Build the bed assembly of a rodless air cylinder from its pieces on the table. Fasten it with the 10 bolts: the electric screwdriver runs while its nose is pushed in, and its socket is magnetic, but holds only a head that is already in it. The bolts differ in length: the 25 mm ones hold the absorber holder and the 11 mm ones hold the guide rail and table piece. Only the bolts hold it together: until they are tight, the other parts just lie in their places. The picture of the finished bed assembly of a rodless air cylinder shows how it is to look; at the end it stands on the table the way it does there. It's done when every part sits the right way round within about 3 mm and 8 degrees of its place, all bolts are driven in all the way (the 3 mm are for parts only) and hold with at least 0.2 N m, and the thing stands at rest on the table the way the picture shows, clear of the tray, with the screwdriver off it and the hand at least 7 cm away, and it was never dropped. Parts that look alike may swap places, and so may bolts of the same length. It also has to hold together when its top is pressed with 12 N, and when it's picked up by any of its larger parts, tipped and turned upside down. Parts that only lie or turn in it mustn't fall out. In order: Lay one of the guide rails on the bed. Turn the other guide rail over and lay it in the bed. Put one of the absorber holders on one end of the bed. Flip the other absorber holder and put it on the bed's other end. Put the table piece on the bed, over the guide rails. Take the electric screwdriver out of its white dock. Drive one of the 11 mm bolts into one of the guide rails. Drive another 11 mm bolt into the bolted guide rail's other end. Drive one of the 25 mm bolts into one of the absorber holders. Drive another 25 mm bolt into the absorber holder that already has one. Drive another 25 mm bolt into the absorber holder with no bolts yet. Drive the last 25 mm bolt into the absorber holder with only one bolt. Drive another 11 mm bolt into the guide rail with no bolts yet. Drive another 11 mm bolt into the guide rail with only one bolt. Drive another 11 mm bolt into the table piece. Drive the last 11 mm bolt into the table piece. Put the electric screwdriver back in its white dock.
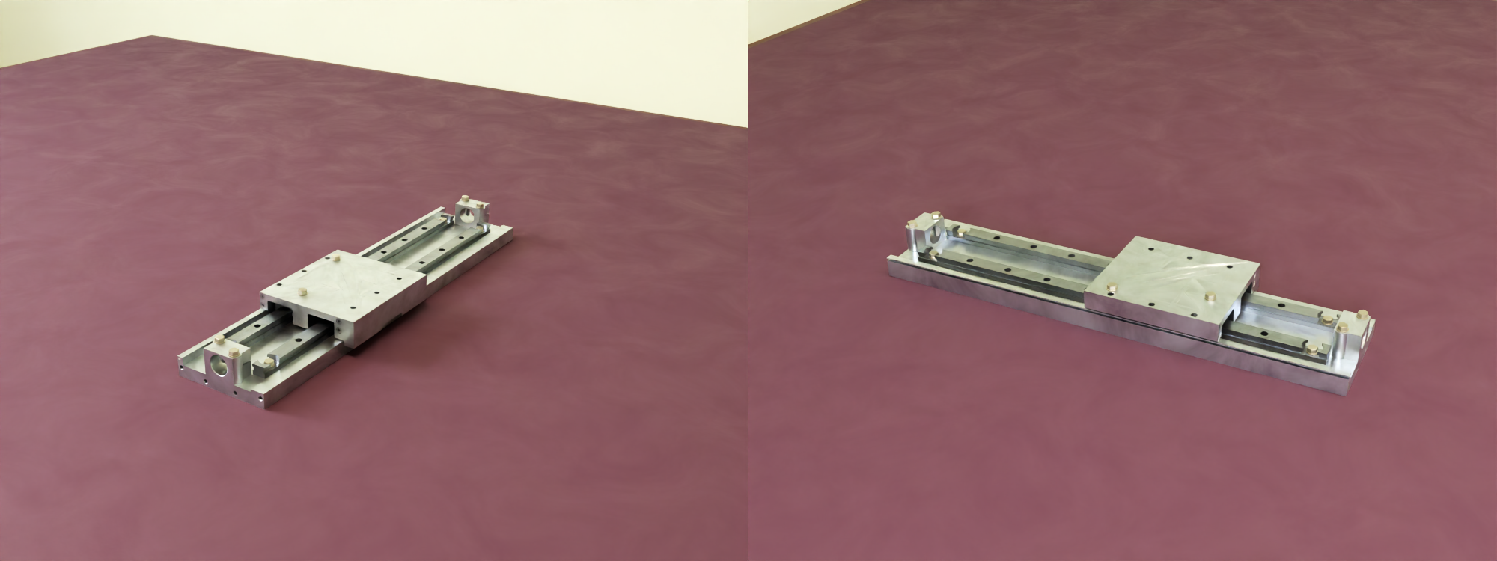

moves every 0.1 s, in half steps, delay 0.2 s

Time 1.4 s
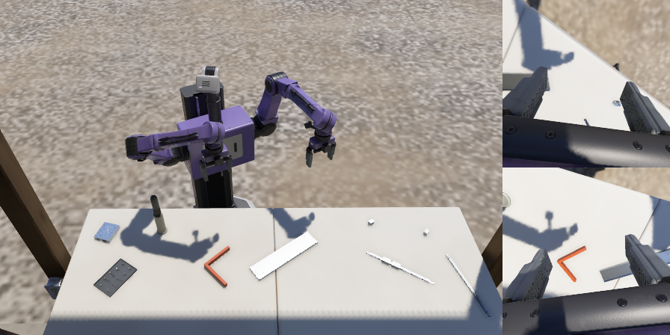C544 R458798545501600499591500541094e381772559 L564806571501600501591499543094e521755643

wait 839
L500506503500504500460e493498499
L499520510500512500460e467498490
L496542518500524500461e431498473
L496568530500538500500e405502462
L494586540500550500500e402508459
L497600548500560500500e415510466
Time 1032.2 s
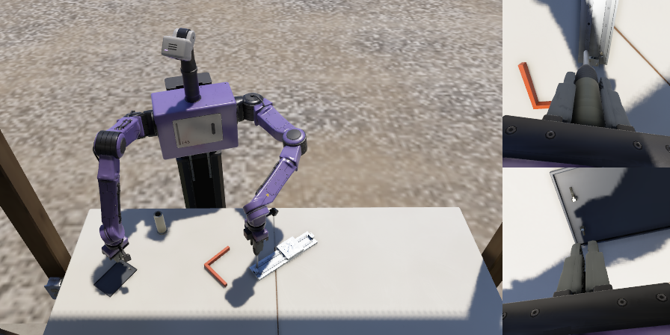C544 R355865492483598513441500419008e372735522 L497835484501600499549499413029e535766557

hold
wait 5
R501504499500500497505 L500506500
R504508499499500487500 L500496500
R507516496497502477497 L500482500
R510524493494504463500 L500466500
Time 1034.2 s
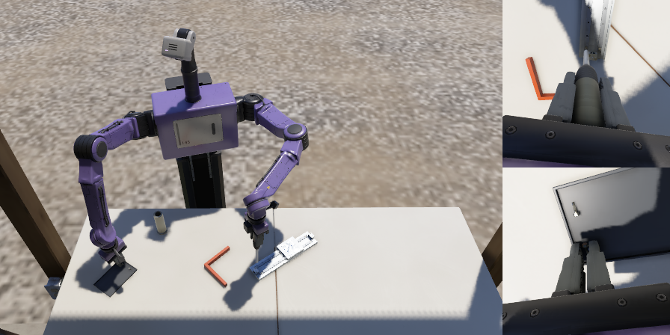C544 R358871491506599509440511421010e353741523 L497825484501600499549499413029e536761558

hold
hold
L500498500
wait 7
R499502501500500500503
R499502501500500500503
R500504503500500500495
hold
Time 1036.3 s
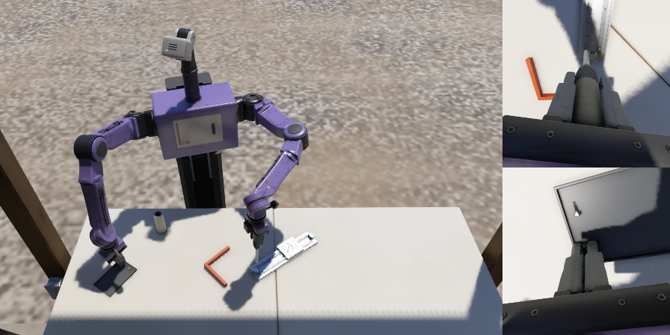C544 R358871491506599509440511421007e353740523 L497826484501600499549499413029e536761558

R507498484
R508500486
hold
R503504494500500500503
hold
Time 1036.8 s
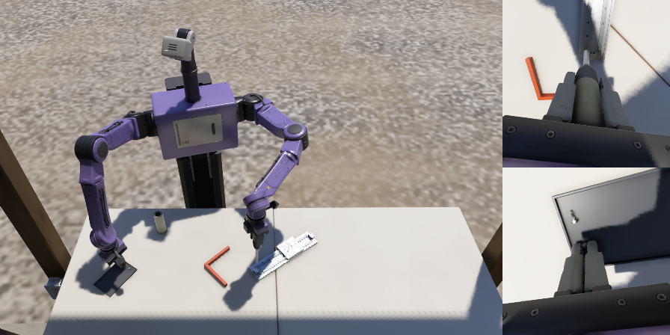C544 R359871488506599509440511421007e355741522 L497826484501600499549499413029e536761558

hold
R499496501
R499490501500500503500
R494486506497500514500
R490484507493500527503
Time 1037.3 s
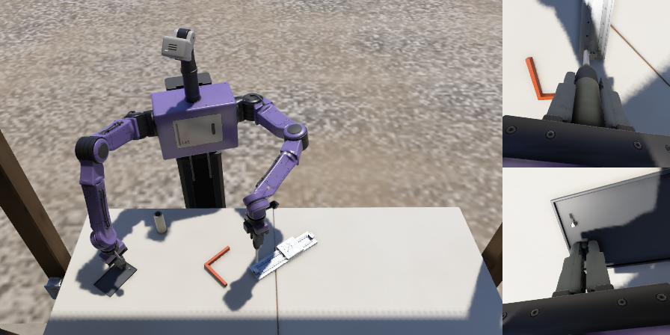C544 R359871488506599509440511421009e355741522 L497826484501600499549499413029e536761558

R490488507493498527503
R493492504496498518503
R497496503499500507496
hold
hold
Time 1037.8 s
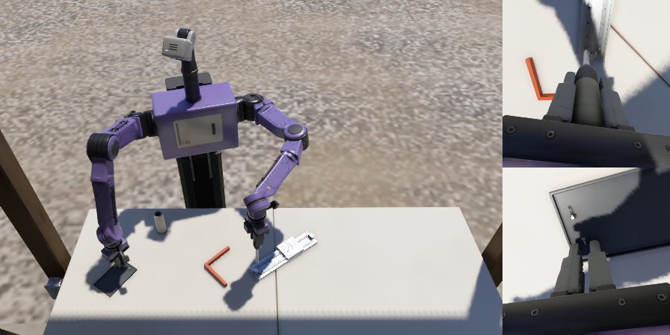C544 R357869489492600506440500420008e366737521 L497826484500600499549499413029e536761558

hold
hold
hold
R500500500
hold
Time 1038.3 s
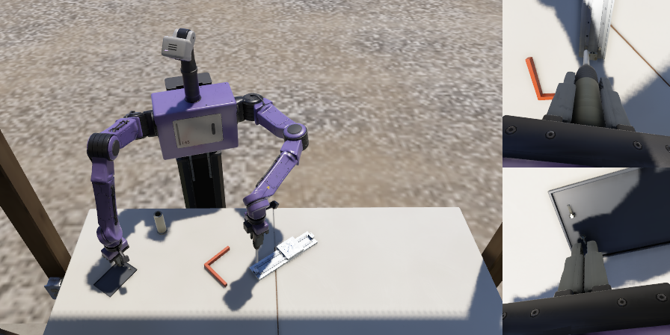C544 R357869489493600506439501420006e366737521 L497826484501600499549499413029e536761558

hold
hold
hold
hold
hold
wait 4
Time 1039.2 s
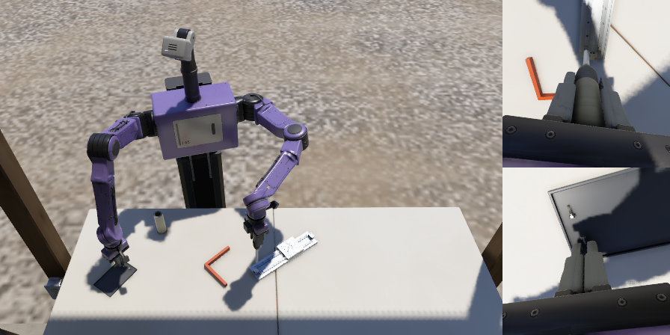C544 R357869489493600506439501420006e366737521 L497826484501600499549499413029e536761558

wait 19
R500500500500494500500
R500504500500486500500
R500508500500482500500
R499512501500486500500
R499512501
R499512501
R500508500
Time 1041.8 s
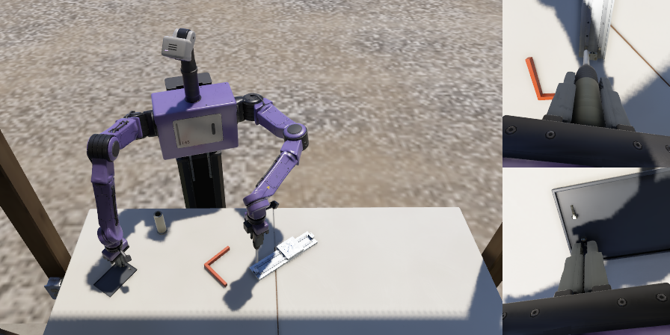C544 R357870489492600506446501416006e366739521 L497826484501600499549499413029e536761558

R500506500
hold
hold
hold
hold
hold
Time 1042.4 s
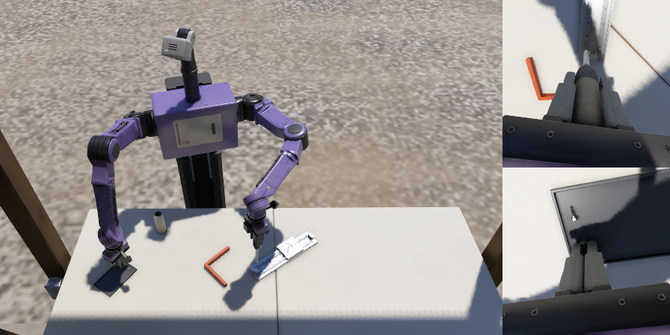C544 R357872489492600506447501415006e366740520 L497826484501600499549499413029e536761558

hold
hold
hold
hold
hold
hold
hold
hold
hold
R500502500500500500494
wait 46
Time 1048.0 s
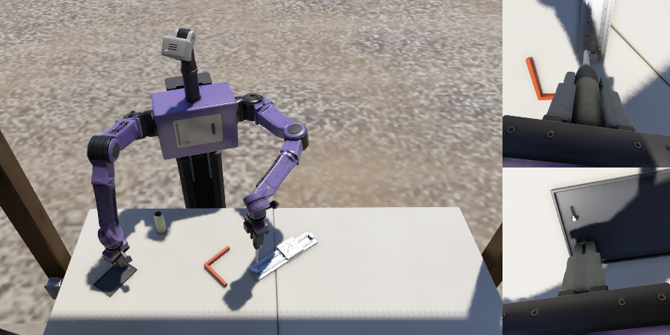C544 R357872489492600506447501415002e366740520 L497826484501600499549499413029e536761558

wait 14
R500494500 L499492501
R501474501 L497480503e501498501
R516454507507492496500e487464518 L493466507
R547440518516480487500 L486454514500502500500
R582442528525466477500 L475446523500506500500
R610454537532454467500 L462444533500508500500
R627466539534448460500 L453444538500510500500
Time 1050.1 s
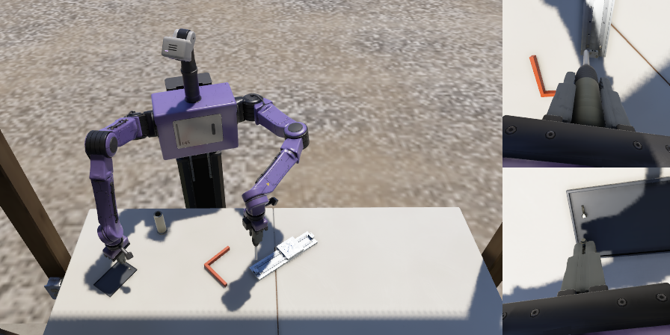C544 R363864491496599511454508412002e363734523 L495819486501600499548499412029e537758559

R634474541534444455500e459528496 L445446547501510501500e503472508
R637476544532444450500 L441448551501512501500
R640476544532446448500 L435450554501512501500
R640472544531448443500 L434452555500514500500
R639472542528450441500 L434452555500514500500
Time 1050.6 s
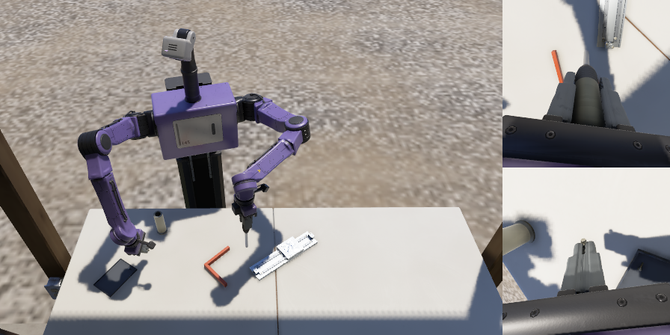C544 R389857500516592536496537407002e357738523 L485809495500600499542499409029e537752561

R639470542524452436500e491570477 L435452554501514499500e489470500
R637472541521454433500 L436452555501514499500
R636470542520458432500 L436458555501512499500
R636470542518462431500 L434466555501512501500
R637468541515464428500 L436476552
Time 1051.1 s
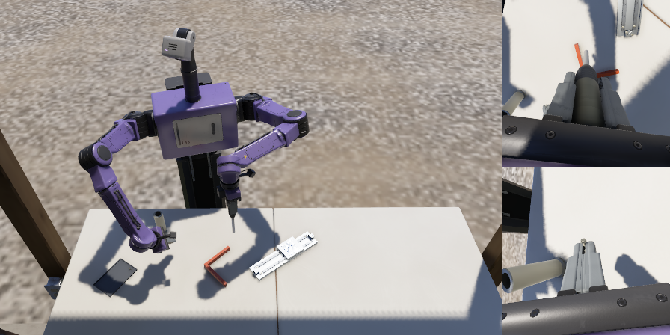C544 R416851508535573559543543421002e357751518 L472800505501600499533499406029e535745561

R639468542514468426500e534590483 L441486551501506501500
R636468539513472425500 L445496547500504500500e482488493
R632470541513476425500 L449502543
R616474534510480431500 L455504537
R595478530508486443500 L463504531
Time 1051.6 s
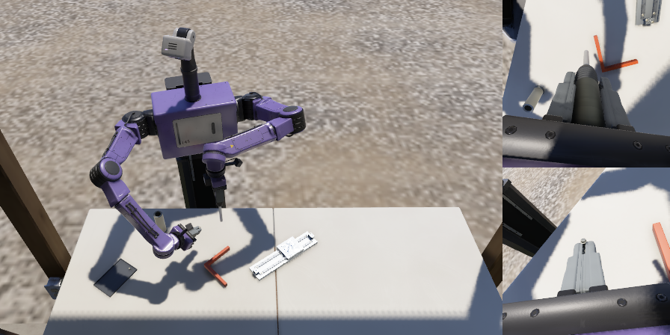C544 R443845516548546575576520438002e364768515 L460797515501600499529499404029e531741560

R565484520506492460500 L473504524
R535490513
hold
hold
R501502501
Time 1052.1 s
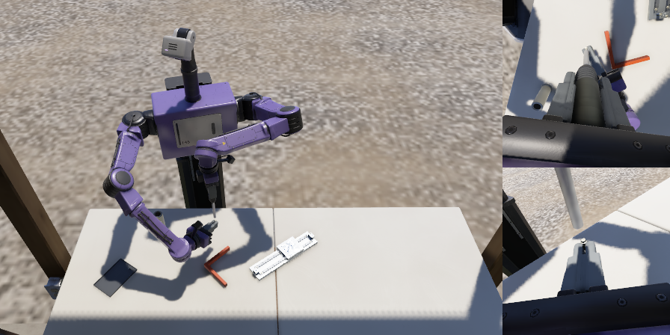C544 R455842520553529579583501444002e371777515 L454798520501600499528499404029e529740559

hold
hold
hold
hold
hold
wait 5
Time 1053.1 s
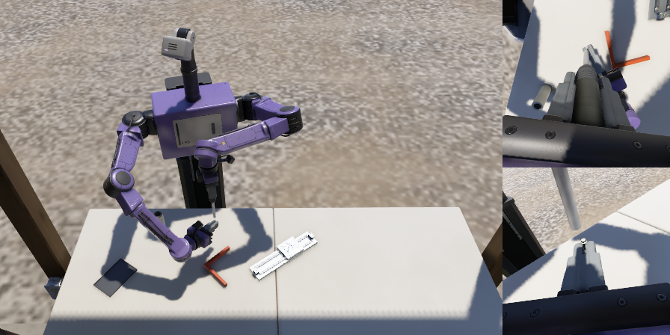C544 R456842520554529579583501444002e371777515 L454798520500600499528499404029e529740559

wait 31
L501502501
L504508501
L506516503
L507518501
L506518503500502500500
L503516503
R500498500 L501512501
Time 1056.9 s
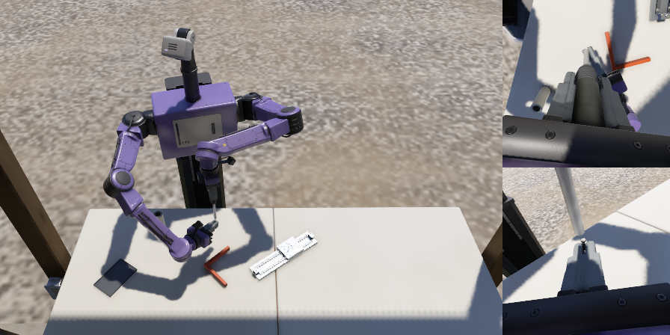C544 R456842520554529579583501444002e371777515 L455801520500600499528499404029e530741559

L500508500
L500504500
L500504500e501510499
hold
L500504500
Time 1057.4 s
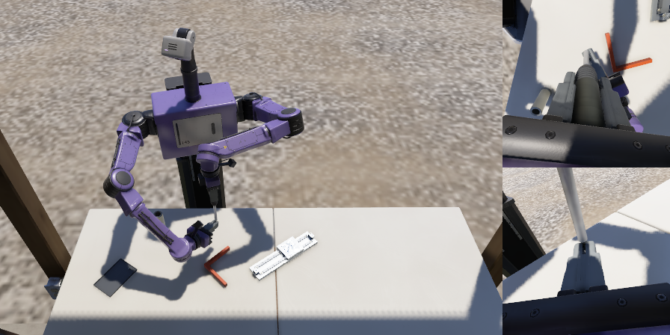C544 R456842520554529579583501444002e371777515 L456803520500600499528499404029e530742559

L500502500500504500500
L500500500500508500500
L500500503500510500500
L500500503500510500500
L501500501500508500500
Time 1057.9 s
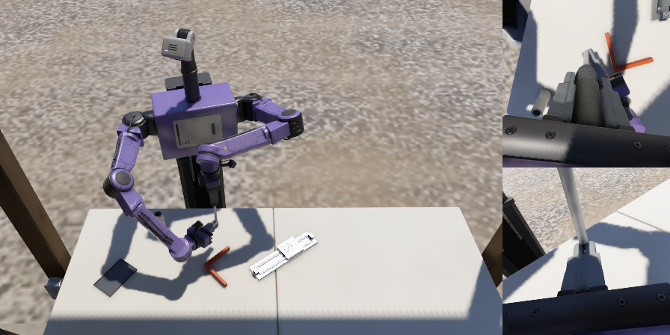C544 R456842520554529579583501444002e371777515 L456804520500600499525499403029e530744558

hold
L500500500
hold
hold
hold
hold
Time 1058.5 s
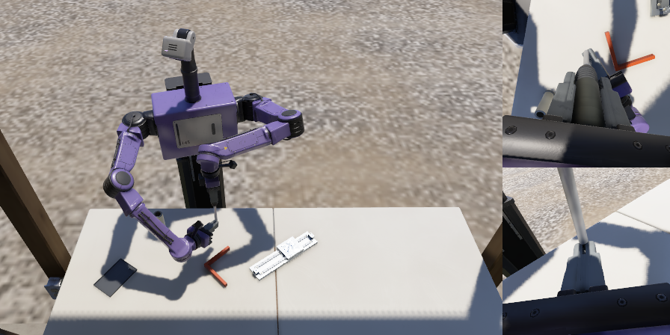C544 R456842520553529579583501444002e371777515 L456804520500600499521499402029e530744558

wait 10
R499498501500500500515
R499498501500500500507
R499500501
hold
R497500494
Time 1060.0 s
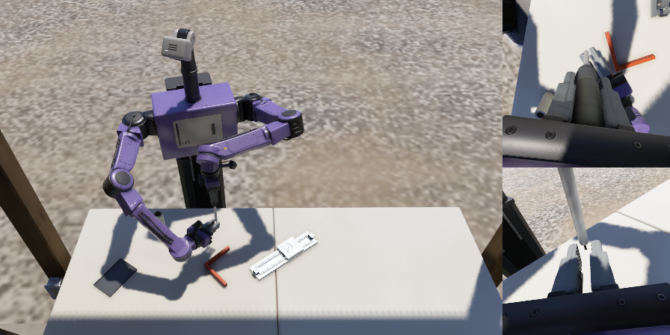C544 R456842520553529579583501444008e371777515 L456804520500600499521499402029e530744558

R486496480
R472494466494498497500 L506496500
R450496453482496493500 L520490494
R433502451465492487500 L541490487
R422510456448488482500 L573496474e545516525
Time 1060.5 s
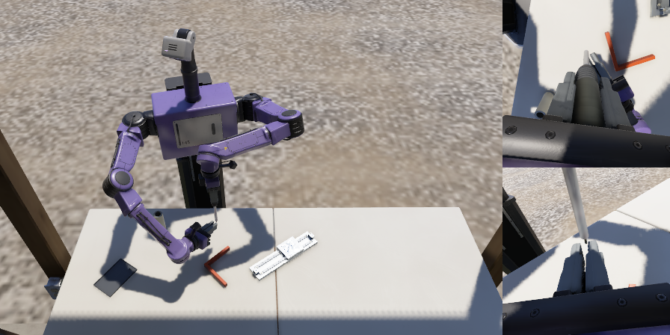C544 R452841516553531579583498445008e369777515 L456804520500600499521499402029e531744559

R418518463436482479500 L600506467
R415520466431478479500 L622512460
R414522468429474480500 L630516457e562534542
R411522468429470483500 L633518454
R411520468431466485500 L631518456
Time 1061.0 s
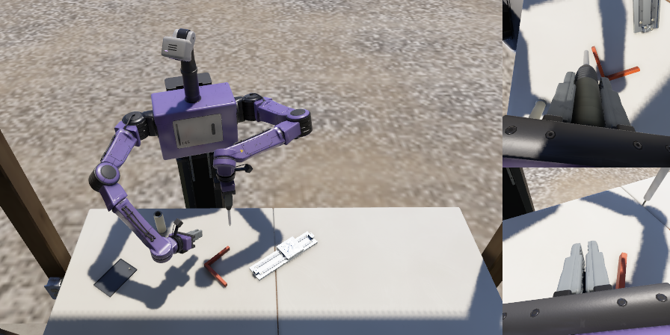C544 R435845508551554567586467462008e356768517 L475805513500600499521499402029e541748565

R411520468431464487500e427468528 L633518457
R411518468432462489500 L633518457e540532537
R412518466432460492500e428478535 L634518459
R411520465432456494500 L633522460e527538527
R412516463435454497500 L630524460
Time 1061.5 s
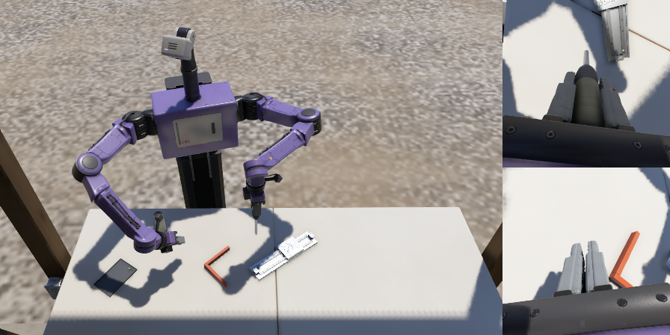C544 R417850501543578546586450504008e341763523 L502809504500600499521499402029e551755573

R411518465436452502500 L620534462
R411516465438452503500 L603548467
R411516465439450507500 L582558474
R411516465441450509500 L558560482
R408516465442448513500 L538546487
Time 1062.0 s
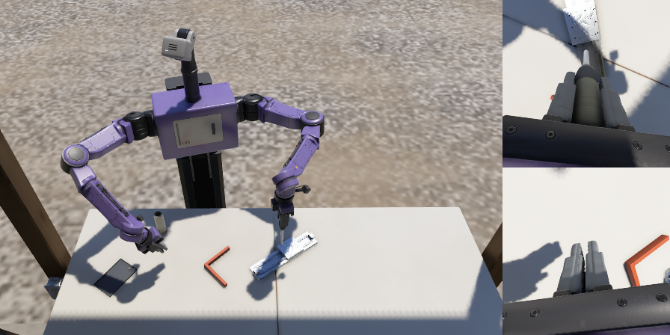C544 R399853494532593520576462552008e329760531 L525817497500600500521500402029e554760576

R405518462445448516500 L518528493
R402526462451452518500
R401540461462464516500
R408550465475476511500
R421550472
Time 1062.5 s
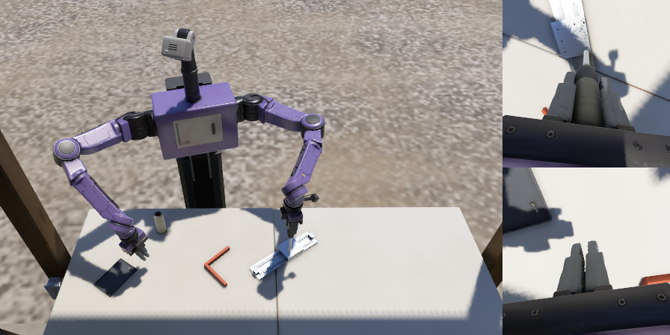C544 R381858486521598493555494584008e319761540 L530823495500600499521499402029e554763576

R445540482
R467524490
hold
hold
hold
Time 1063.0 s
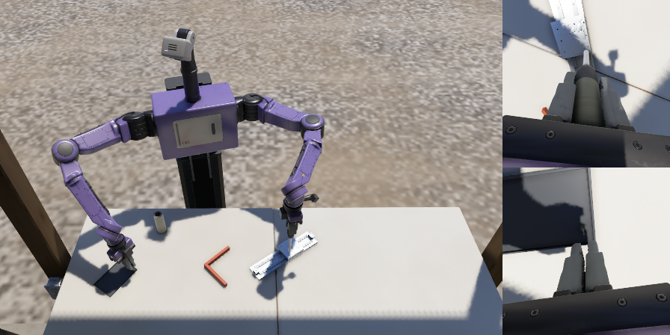C544 R370865482519598489550500587008e318763542 L530823495500600499521499402029e554763576

hold
hold
hold
hold
hold
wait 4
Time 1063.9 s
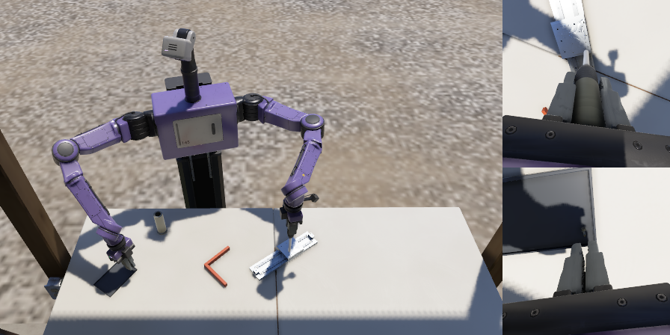C544 R370865482519598489550500586008e318763542 L530823495500600499521499402029e554763576

hold
hold
hold
hold
hold
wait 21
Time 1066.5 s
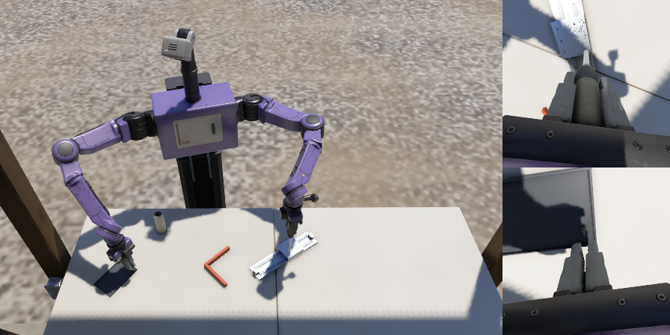C544 R370865482519598489550500586008e318763542 L530823495500600499521499402029e554763576

hold
hold
hold
hold
hold
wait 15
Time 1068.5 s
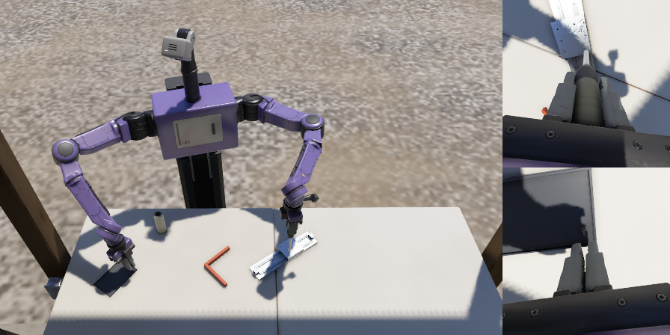C544 R370865482519598489550500586008e318763542 L530823495500600499521499402029e554763576

hold
hold
hold
hold
hold
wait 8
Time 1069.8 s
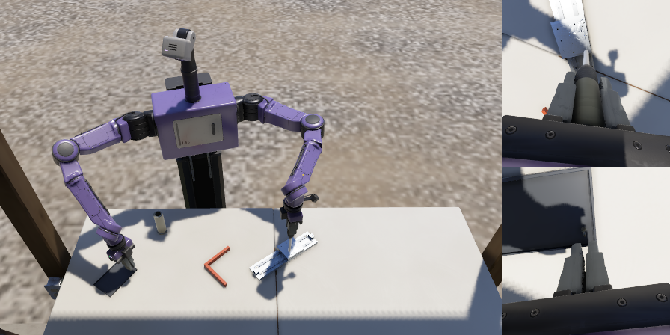C544 R370865482519598489550500586008e318763542 L530823495500600499521499402029e554763576

hold
hold
hold
hold
hold
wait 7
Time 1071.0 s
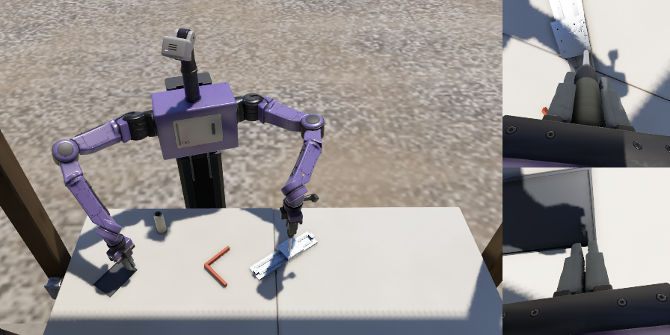C544 R370865482519598489550500586008e318763542 L530823495500600499521499402029e554763576

hold
hold
hold
hold
hold
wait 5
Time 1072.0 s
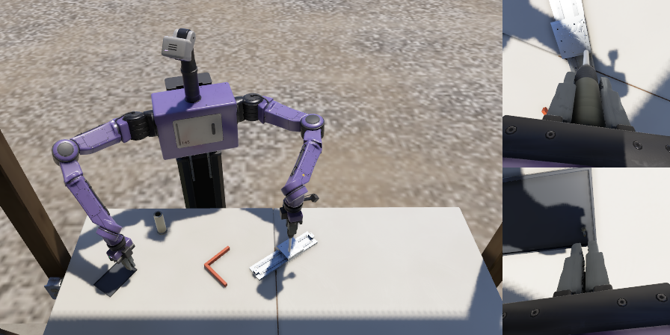C544 R370865482519598489550500586008e318763542 L530823495500600499521499402029e554763576

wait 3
L500500500
L500504500e500510500
L503510500
L503516500
L503518500
L501518501
L500516503
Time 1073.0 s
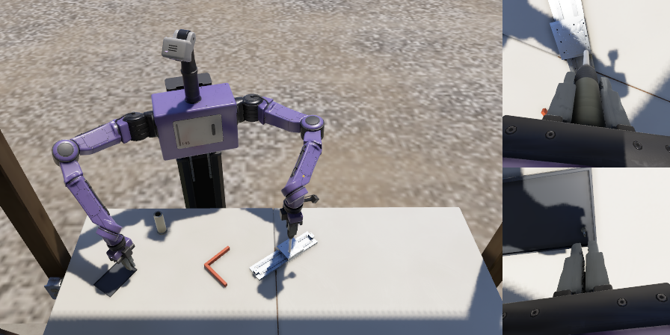C544 R369865482519598489550500586008e317764543 L531825495500600499521499402029e554765576

L500510503
L500506500
L500504500
L500504500
hold
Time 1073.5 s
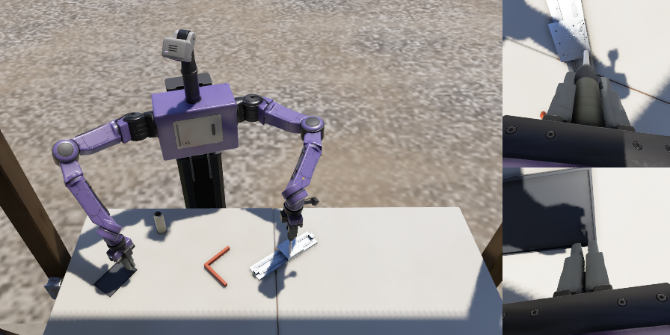C544 R370865482519598489550500586008e317764543 L531828495500600499521499402029e554766576

L500502500
hold
hold
hold
hold
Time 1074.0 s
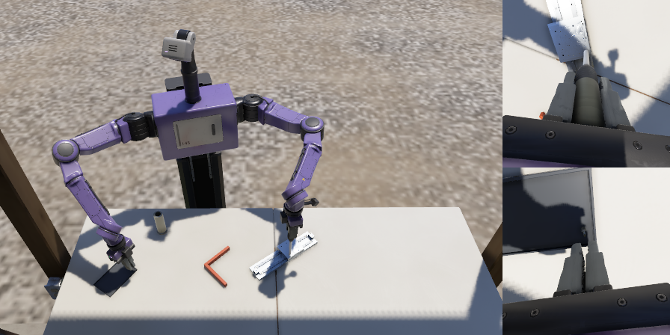C544 R370865482519598489550500586008e317764543 L531829495500600499521499402029e554766576

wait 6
L500502500
L500506500
L500510500
L499510501
L499508501
L499510501
L501512501
